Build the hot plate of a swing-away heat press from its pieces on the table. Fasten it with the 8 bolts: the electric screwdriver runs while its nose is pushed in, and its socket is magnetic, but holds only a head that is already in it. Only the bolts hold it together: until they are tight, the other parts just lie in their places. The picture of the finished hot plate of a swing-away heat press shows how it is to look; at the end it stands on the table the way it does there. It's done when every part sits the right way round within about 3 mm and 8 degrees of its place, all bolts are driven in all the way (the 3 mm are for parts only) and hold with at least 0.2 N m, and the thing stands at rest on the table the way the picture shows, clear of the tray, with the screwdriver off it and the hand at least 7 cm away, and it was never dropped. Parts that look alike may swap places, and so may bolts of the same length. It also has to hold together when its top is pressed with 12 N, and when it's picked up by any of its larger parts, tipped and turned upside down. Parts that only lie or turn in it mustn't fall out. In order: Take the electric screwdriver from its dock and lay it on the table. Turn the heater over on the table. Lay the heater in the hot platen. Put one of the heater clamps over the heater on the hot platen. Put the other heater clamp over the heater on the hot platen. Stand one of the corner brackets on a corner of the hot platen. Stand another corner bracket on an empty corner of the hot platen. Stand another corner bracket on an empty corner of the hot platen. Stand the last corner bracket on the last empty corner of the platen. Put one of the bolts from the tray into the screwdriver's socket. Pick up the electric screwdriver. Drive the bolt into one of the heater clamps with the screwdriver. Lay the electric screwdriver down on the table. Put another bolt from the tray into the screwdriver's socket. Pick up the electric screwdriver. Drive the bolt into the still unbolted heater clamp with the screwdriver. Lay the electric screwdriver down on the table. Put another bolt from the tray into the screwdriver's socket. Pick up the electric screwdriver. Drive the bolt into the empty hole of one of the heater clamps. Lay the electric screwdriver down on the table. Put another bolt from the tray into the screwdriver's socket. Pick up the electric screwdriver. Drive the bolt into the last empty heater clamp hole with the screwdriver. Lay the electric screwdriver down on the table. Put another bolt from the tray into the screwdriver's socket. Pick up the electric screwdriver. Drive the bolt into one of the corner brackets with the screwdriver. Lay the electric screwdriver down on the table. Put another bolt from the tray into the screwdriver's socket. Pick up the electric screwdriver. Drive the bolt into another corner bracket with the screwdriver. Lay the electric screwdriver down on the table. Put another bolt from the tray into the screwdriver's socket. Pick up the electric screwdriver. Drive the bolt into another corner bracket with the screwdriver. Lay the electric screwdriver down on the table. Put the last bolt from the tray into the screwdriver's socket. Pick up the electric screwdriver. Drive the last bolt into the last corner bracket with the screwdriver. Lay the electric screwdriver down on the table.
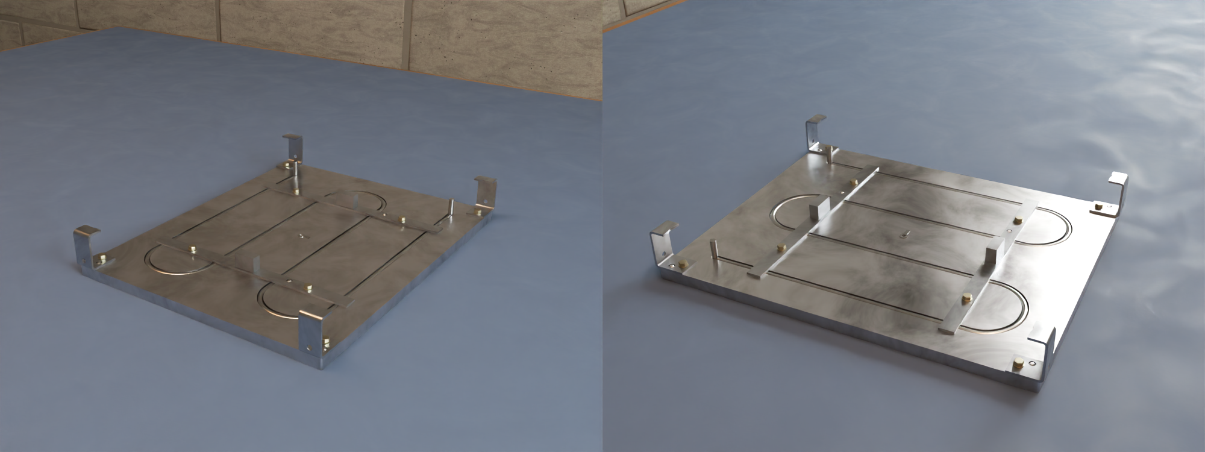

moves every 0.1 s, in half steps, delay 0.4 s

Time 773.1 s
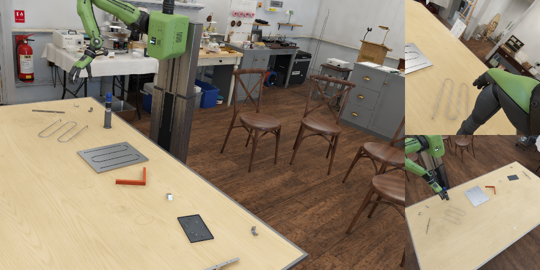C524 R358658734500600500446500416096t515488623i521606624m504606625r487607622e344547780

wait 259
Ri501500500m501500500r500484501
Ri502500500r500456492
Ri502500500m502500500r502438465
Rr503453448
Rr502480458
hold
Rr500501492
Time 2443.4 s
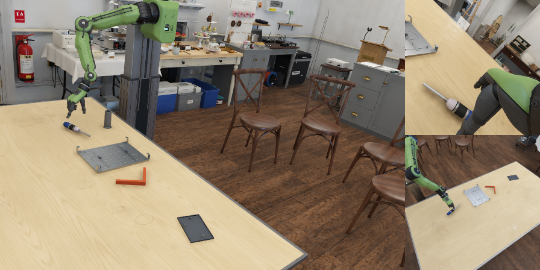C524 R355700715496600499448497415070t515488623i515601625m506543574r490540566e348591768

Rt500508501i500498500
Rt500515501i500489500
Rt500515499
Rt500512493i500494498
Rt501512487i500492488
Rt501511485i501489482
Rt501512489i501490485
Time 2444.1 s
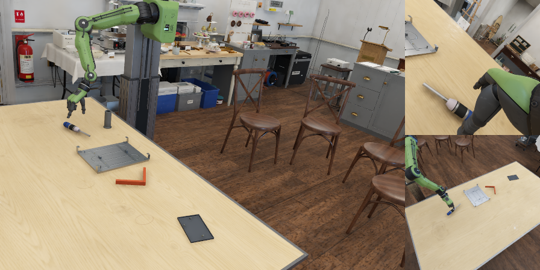C524 R355700715496600499448497415059t515496624i515596627m506543574r490540566e348591768

Rt501512494i501491493
Rt501510498i501490499
Rt501512499i502488499 B502500500
Rt500506500i501488500 B505500499
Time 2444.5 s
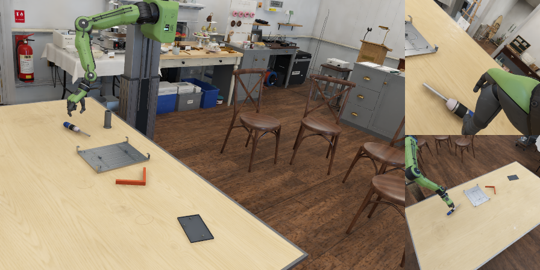C524 R355700715496600499448497415034t516513612i516581615m506543574r490540566e348591768

R500500502i500495500 B510500498
R498500502t500503500i500495500 B516500497
R498500502t500498499i501496498 B521500496
R498500502500502500500t501504497i502488495m500500498r500500498 B526500495
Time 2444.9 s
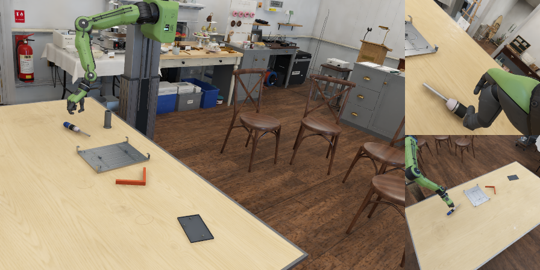C524 R355700715496600499448497415014t517527607i517568608m506543574r490540566e348591768

R497500504t502513493i504483491m500500497r500500497 B531500494
R495500503t502518491i503484490m500500497r500500497 B536500493
R498500502t499495503i498509505m500500499r500500499 B540500492
R498500502t499496503i498510505m500500502r500500503 B544500492
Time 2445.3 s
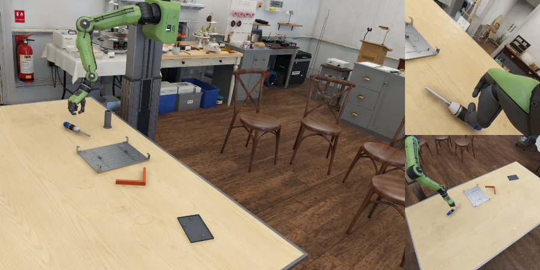C524 R358700711496600499447497415006t517531606i518561608m506543574r490540566e352590764

Rr500500503 B549499491
R498500502500502500500t500499501m500500502 B553499490
R498500502t500499501m500501502 B556499491
B559500491
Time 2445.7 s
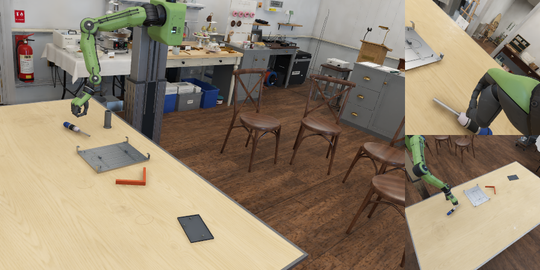C524 R365700703496600499445497417000t518539603i520551603m506543571r490540563e360590756

B563499490
R500500502 B567499488
R497500504 B569499488
B571499489
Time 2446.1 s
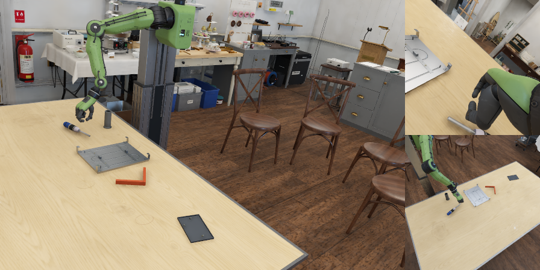C524 R375700690496600499442497419003t518534606i518560608m506543573r490540566e373590743

B573499487
B575499487
B577499487
R500500502 B578499487
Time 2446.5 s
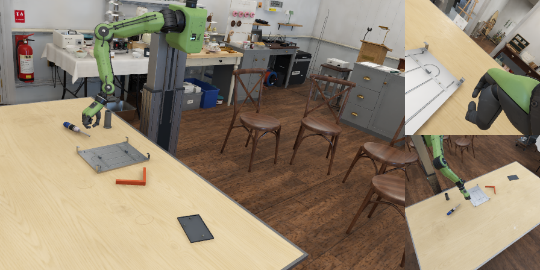C524 R389700673496600500439497421004t517534606i518560608m506544574r490540566e388589725

B578499487
B578499486
R500500500500500500500 B578499486
B578499486
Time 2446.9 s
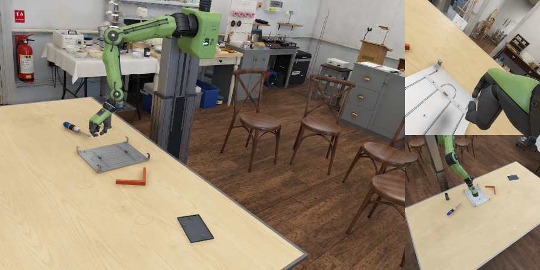C524 R404700653496600500436497423004t517534606i518560608m506544574r490540566e405589705

B577499487
B576499487
B575499487
B574499488
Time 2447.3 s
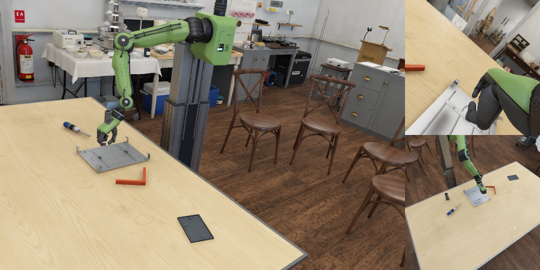C524 R418700631496600500433497426004t517534606i518560608m506544574r490540566e422589683

R500498500 B572499488
B568499488
R500500500 B566499488
R502500500 B563499490
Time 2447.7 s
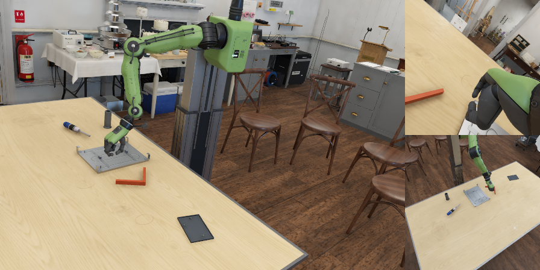C524 R432700609496600501430497428004t517534606i518560608m506544574r490540566e438589661

R502500498 B560499491
R503500496 B556500491
B553500491
R500498498 B549500491
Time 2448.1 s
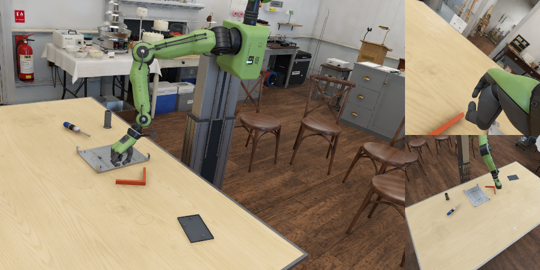C524 R444700588496600501428497431004t517534606i518560608m506544574r490540566e451589640

R500498502500500500500 B545499491
R500500500 B540500493
R502500498500498500500 B535500494
R505498495 B531500495
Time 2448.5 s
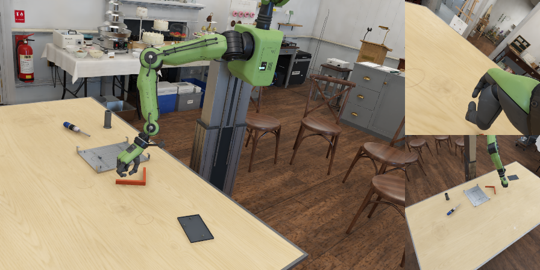C524 R454700570496600501426497433004t517534606i518560608m506544574r490540566e462590622

B526500494
R502500498 B521500496
R502500498 B515500497
B511500498
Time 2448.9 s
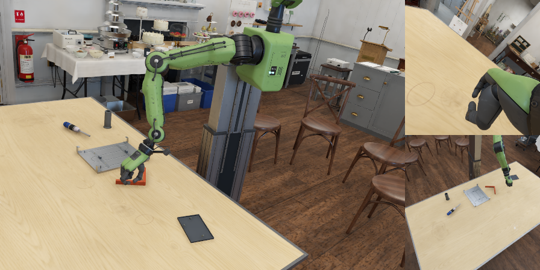C524 R460700557496600501425497434004t517534606i518560608m506544574r490540566e469590609

R502498498500498500500
R503500496
hold
R500500500
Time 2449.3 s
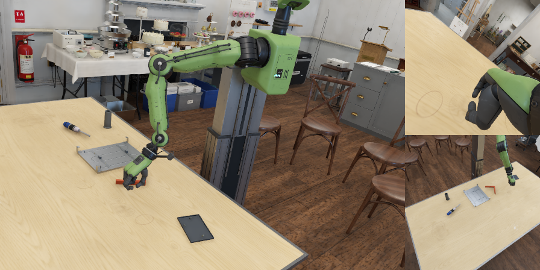C524 R464700550495600501425497434004t517534606i518560608m506544574r490540566e473590602

hold
R503498496
hold
R502500500
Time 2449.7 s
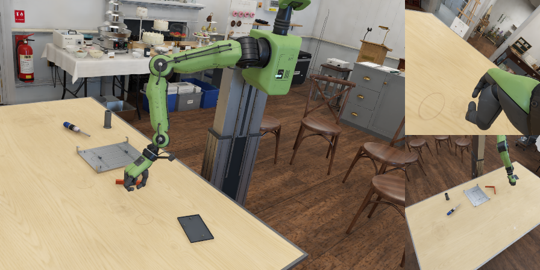C524 R465700549495600500425497434004t517534606i518560608m506544574r490540566e474590601

hold
hold
hold
hold
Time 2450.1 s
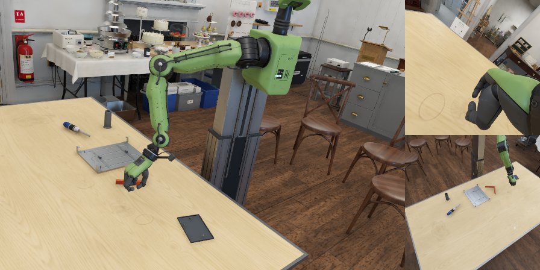C524 R465700548495600500425497434004t517534606i518560608m506544574r490540566e474590601

R504500499498504500500
R515502493492514501500
R529504487488524500500
R537506484486530500500
R540506482486532500500
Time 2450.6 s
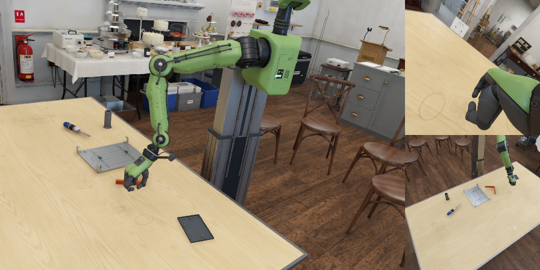C524 R465700548495600500425497434004t517534606i518560608m506544574r490540566e474591601

R543504483486532500500
R543504483488534498500
R543504485488534498500
R545502485490534498500
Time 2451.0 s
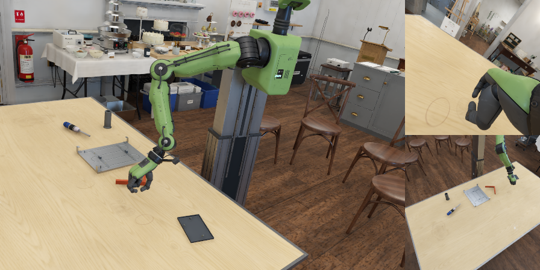C524 R470701546495600493416492446004t517534606i518560608m506544574r490540566e476597605

R547500486492534499500
R549502486494534497500
R551504486494534497500
R551504488497534495500
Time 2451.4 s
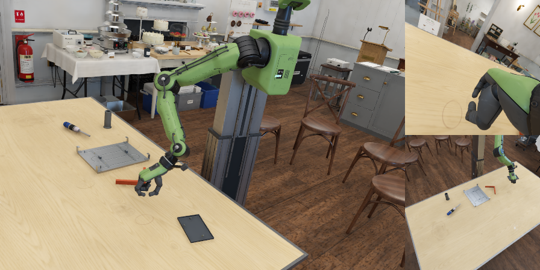C524 R479702542493599486406489469004t517534606i518560608m506544574r490540566e482609608

R552504491499536496500
R554506493501536496500
R555508497503534496500
R557510500505534497500
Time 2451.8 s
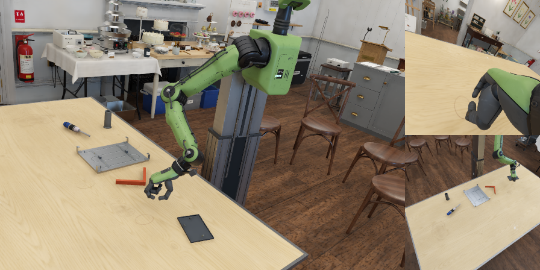C524 R489703539491598483401490493004t517534606i518560608m506544574r490540566e491621607

R559512502509534495500
R558514506511532496500
R551516509511528498500
R539514509511522498500
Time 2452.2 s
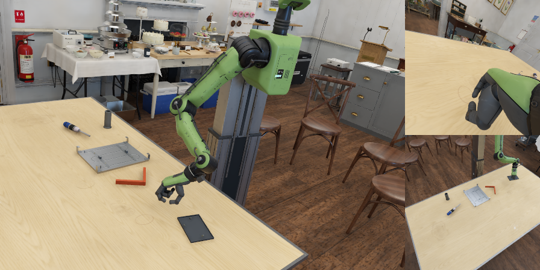C524 R500704537490598485402493519004t517534606i518560608m506544574r490540566e502631603

R523508506
hold
hold
hold
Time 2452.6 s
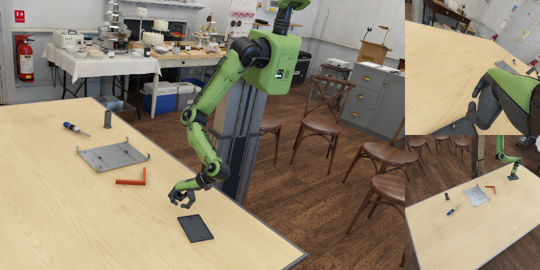C524 R512707538490599494409493540004t517534606i518560608m506544574r490540566e515639597

hold
hold
hold
hold
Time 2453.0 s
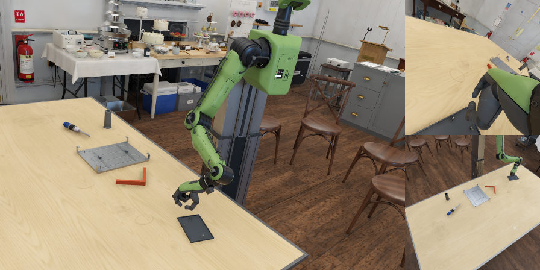C524 R515708539491600497411493544004t517534606i518560608m506544574r490540566e518640595

hold
hold
R500500500
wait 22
R502508498500502500500
R505516495502504498500
R508528491503506496500
R512538488503506494500
R514540488503506494500
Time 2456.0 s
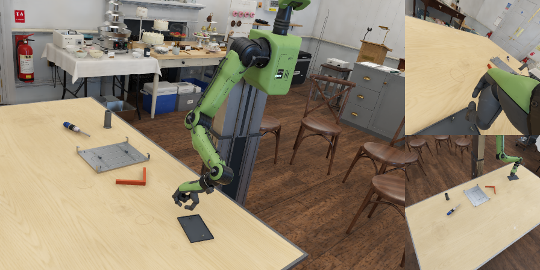C524 R514708539491600497411493544004t517534606i518560608m506544574r490540566e518640595

R516536491503506494500
R513530494503506496500
R513526498503504496500
R511520498503502496500
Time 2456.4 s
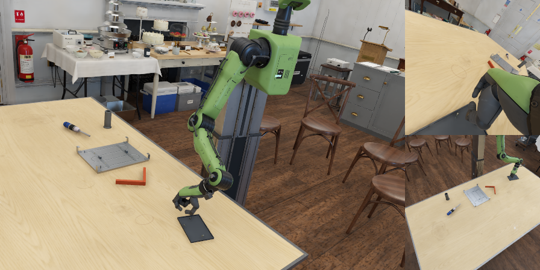C524 R516713537493600499412494548004t517534606i518560608m506544574r490540566e522641592

R509514497502502498500
R504508499
hold
R500500500500500500500
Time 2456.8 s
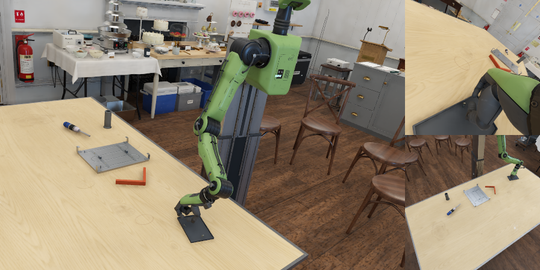C524 R519720536496600502414496551004t517534606i518560608m506544574r490540566e528642588

hold
hold
hold
hold
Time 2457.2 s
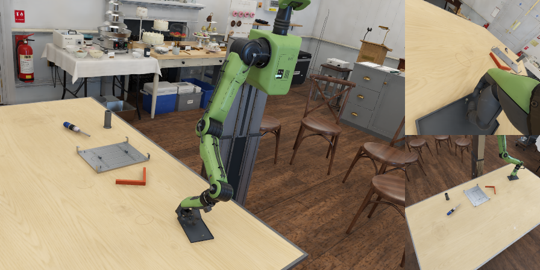C524 R520722536497600503414496552004t517534606i518560608m506544574r490540566e530642586

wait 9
R500500500
R496502497
R493504493
R493506491
R495508493500502500500
R496510497
R498508498500502500500
hold
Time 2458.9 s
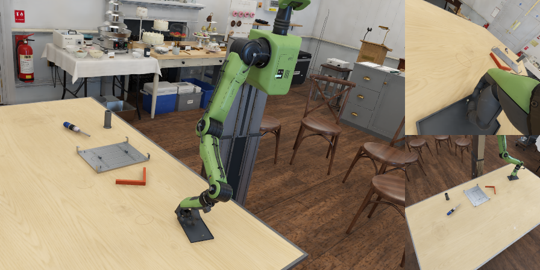C524 R519723535497600503415496552004t517534606i518560608m506544574r490540566e530642585

hold
hold
hold
hold
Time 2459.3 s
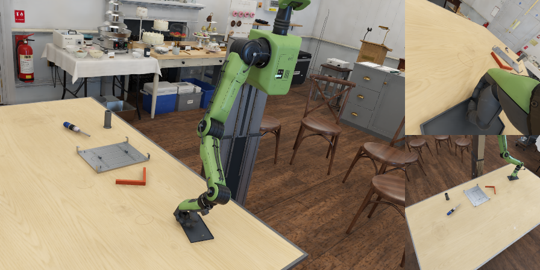C524 R518724534498600503415496553004t517534606i518560608m506544574r490540566e531641583

Rt500504500i500496500
Rt500505500i501495500
Ri501495500
Ri501495500
Ri500495500
Rt500501500
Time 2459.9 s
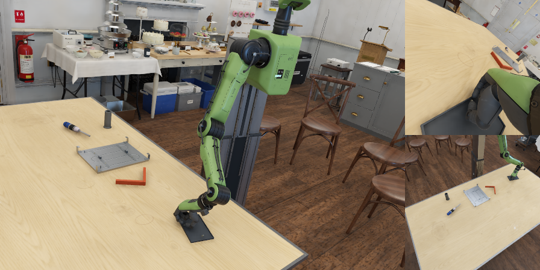C524 R518724534498600503415496553001t517535606i518559608m506544574r490540566e531641583

Rt500503500
Rt500500499i500498498m500500499
Rt501502498i501497497m500500497r500500497
hold
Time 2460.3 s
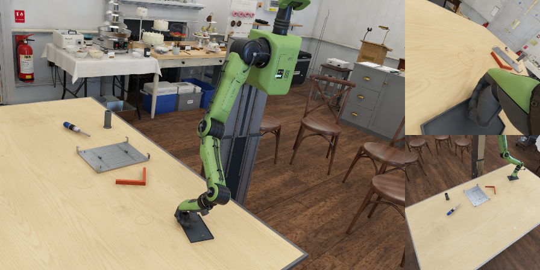C524 R518724534498600503415496553000t517539606i519553608m506544574r490540566e531641583

Rt500503499i500497499m500500497r500500497
Ri500497499m500500497r500500497
Rm500500497r500500497
Rm500500497
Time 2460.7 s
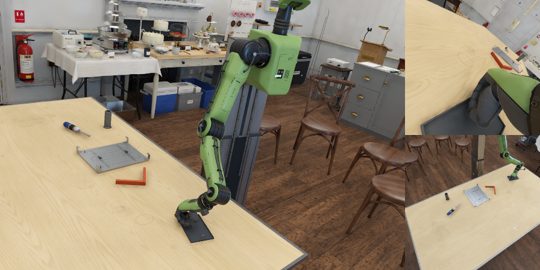C524 R518724534498600503415496553000t518538606i519552607m506544572r490540564e531641583

Rm500500497r500501498
hold
Rr500501499
hold
